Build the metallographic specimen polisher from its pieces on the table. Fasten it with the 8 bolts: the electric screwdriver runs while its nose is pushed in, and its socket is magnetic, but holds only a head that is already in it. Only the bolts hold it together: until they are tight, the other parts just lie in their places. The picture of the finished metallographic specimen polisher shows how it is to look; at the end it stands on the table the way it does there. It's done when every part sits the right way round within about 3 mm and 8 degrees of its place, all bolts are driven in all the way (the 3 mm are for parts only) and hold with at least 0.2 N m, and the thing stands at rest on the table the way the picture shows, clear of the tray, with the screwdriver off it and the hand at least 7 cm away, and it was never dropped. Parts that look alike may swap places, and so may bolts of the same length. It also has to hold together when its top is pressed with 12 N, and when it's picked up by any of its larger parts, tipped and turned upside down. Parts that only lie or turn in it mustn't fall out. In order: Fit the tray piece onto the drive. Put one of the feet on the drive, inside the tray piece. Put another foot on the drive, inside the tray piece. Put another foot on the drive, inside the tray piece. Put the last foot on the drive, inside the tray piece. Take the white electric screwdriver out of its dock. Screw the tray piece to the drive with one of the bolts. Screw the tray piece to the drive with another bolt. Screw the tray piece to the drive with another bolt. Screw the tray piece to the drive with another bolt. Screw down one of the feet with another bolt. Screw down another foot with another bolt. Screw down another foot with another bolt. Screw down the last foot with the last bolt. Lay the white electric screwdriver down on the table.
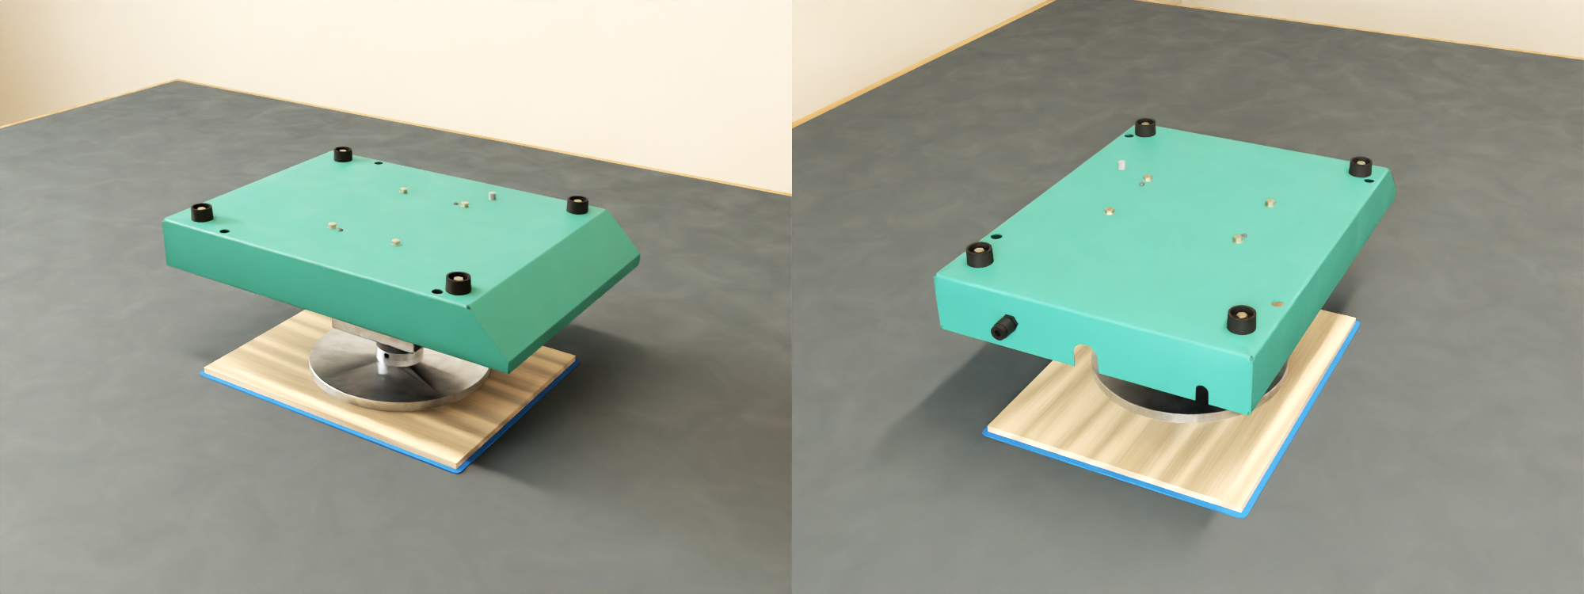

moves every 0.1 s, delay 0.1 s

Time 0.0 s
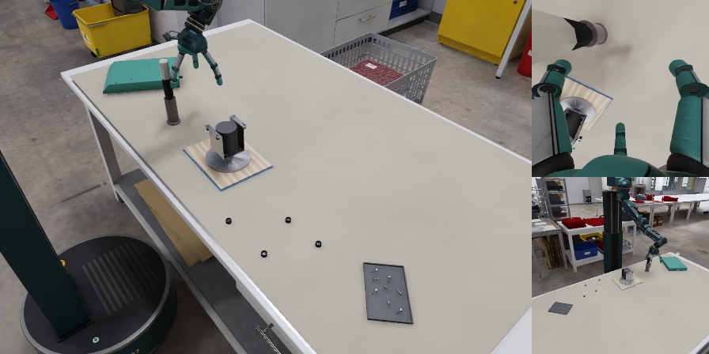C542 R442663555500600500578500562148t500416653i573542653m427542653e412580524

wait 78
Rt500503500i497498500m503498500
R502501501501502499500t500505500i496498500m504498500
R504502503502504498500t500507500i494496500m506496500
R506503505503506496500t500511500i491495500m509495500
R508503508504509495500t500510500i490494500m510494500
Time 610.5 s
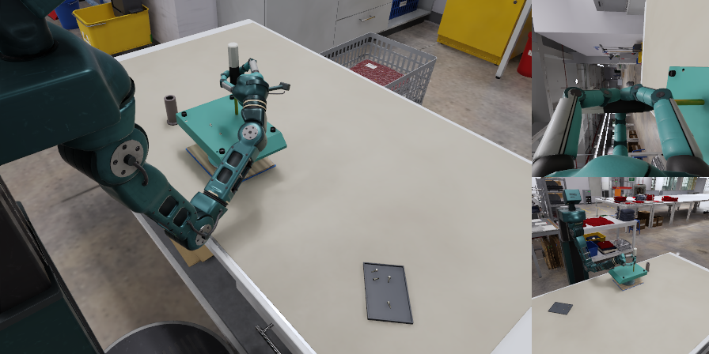C542 R481637512468503595455588482015t500492643i506504644m472516653e457677405

hold
hold
hold
hold
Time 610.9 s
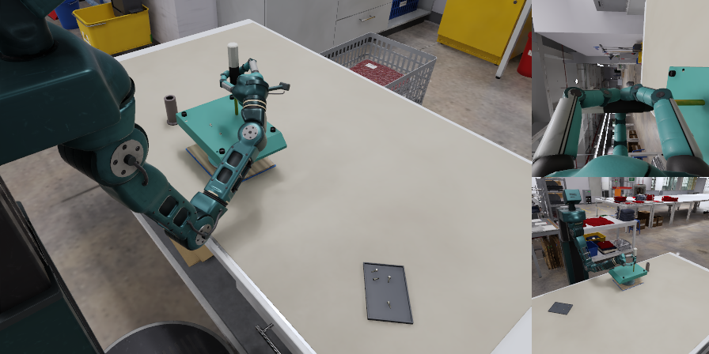C542 R481637512468503595455588482015t500492643i506504644m472516653e457677405

hold
hold
hold
hold
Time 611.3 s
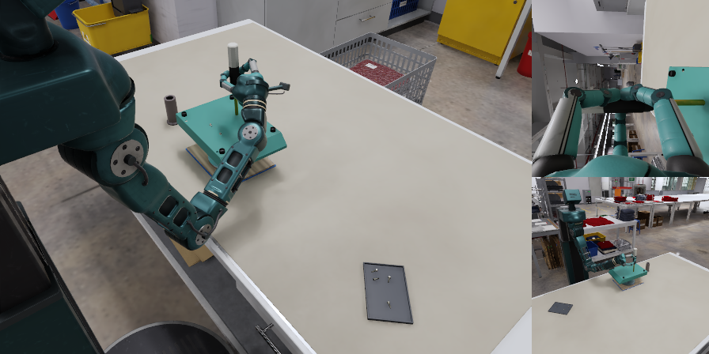C542 R481637512468503595455588482015t500492643i506504644m472516653e457677405

hold
hold
R500505500
hold
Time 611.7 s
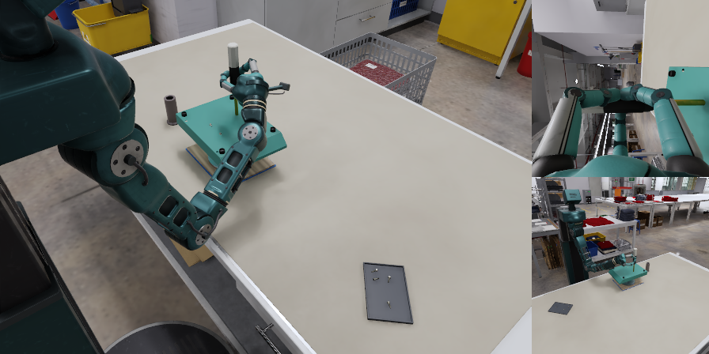C542 R481637512468503595455587482015t500492643i506504644m472516653e457677405

hold
hold
Rt500504498
hold
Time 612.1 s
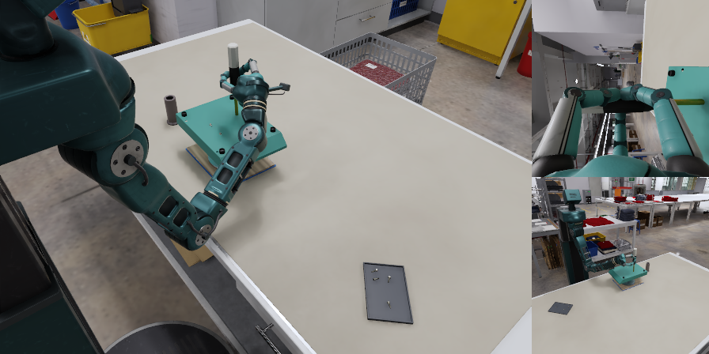C542 R481637512468503595455587482016t500492643i506504644m472516653e456677405

hold
Ri488493490m538478477
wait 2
Ri487493490m538478476
Rm539478476
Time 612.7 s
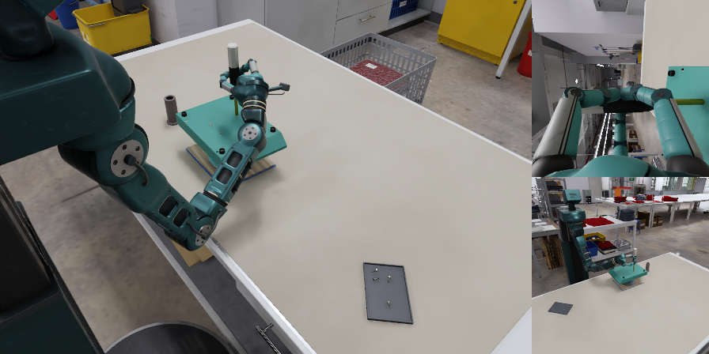C542 R481637512468503595455587482016t500492643i506504644m472516653e456677405

hold
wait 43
R501502502
R501498502
R501493502
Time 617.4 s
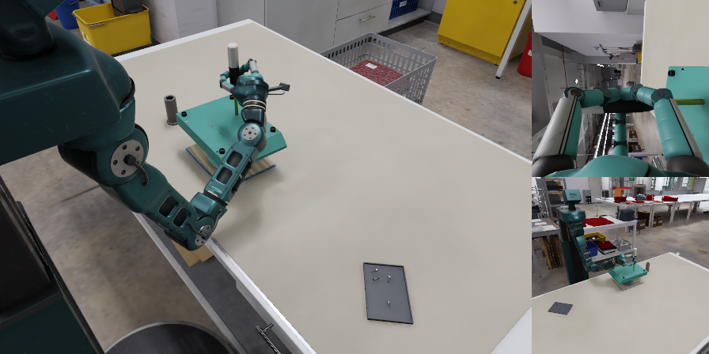C542 R481637512468503595455587482016t500492643i506504644m472516653e457677405

R502489501
R507482497500501498500
R515480493499503497500
R524483490498505497500
